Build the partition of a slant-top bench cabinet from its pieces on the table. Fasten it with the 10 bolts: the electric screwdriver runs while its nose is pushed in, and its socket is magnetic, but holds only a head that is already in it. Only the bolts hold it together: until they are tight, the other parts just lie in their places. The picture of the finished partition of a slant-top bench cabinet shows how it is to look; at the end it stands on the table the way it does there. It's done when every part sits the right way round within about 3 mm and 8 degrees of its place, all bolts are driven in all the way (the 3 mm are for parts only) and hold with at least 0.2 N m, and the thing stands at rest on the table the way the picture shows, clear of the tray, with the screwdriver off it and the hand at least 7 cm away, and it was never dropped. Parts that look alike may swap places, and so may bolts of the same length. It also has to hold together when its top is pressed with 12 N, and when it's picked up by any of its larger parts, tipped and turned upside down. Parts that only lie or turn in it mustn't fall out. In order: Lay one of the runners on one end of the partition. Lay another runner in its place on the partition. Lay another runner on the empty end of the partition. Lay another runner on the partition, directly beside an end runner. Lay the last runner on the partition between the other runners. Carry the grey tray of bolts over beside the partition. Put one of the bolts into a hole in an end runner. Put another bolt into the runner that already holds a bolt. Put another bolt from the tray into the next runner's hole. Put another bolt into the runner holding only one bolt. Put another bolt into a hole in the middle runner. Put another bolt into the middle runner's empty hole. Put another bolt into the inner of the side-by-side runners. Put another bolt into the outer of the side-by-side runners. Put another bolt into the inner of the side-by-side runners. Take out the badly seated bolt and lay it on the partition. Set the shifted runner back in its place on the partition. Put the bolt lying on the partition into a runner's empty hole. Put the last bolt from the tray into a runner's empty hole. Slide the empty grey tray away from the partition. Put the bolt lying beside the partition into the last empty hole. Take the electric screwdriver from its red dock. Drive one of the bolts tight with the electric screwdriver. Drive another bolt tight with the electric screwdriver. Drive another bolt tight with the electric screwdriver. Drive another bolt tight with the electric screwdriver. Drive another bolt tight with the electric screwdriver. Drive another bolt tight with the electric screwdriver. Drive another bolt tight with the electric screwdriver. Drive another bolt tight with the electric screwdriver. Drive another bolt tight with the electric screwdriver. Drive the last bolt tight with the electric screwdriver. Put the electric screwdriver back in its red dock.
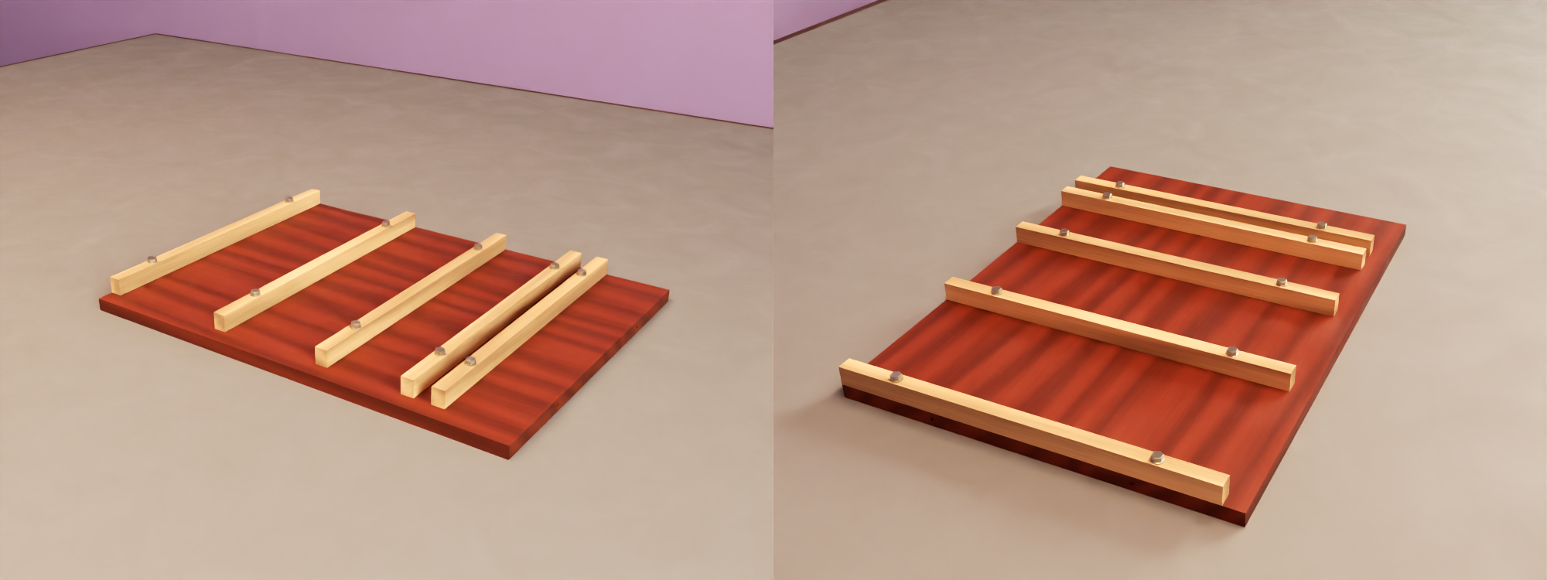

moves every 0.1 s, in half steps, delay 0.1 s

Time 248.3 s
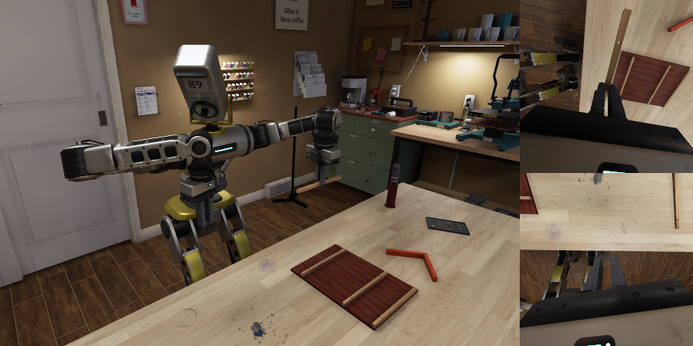C521 R465608438500600501441501419015e394563435 L552607507500600499562500422007e572566577

R516500502 L506500515
R510500501500498500500 L503500508500498500500
hold
hold
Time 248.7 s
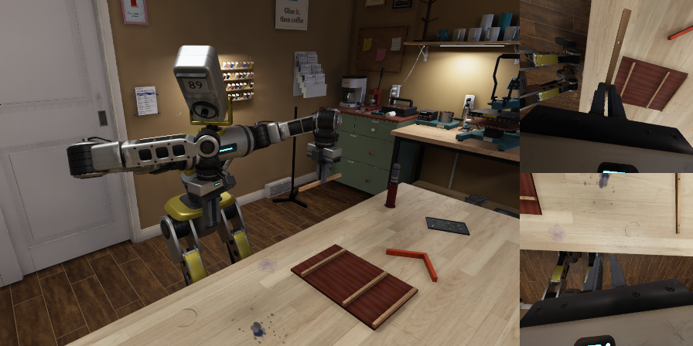C521 R468607439500600500443500418015e396562434 L554607510500600500564500423007e572566579

R498500500
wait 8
E501500
E515506
E542519
